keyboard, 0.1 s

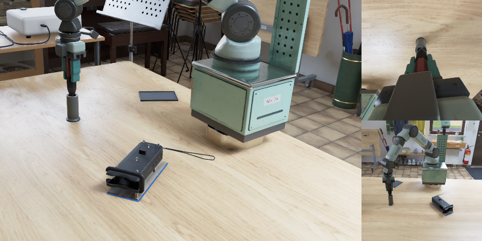R -333 491 1422, 0 100 0, -77 0 64, 30. Camera 1405, 2 40 91, 100 -6 0

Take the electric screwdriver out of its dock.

> r16 x30
